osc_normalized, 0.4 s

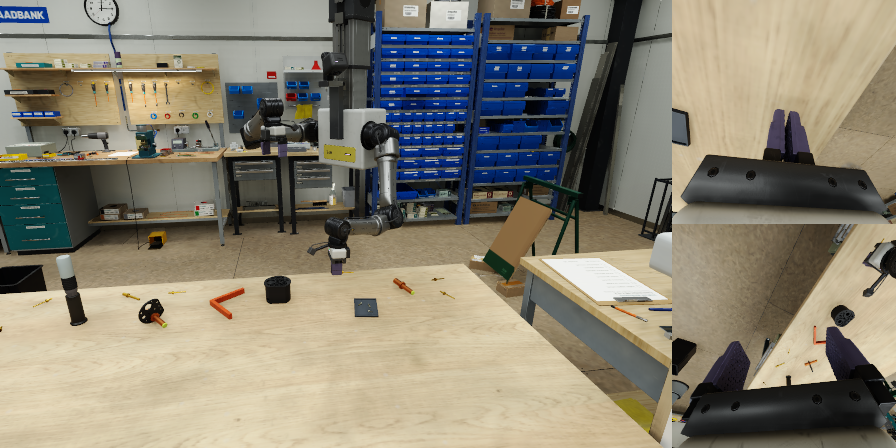R 516 40 470, 0 0 -100, 0 100 0, 94. L 508 369 51, 3 -2 -100, -59 -81 0, 4. Base. Camera 1495 1293 689, -69 -65 -32, -68 73 -1

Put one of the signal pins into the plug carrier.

[0.000, 0.000, 0.000, 0.000, 0.000, 0.000, -1.00, 0.156, -0.100, 0.277, -0.202, -0.329, 0.147, 1.00, 0.000, 0.000, 0.000]
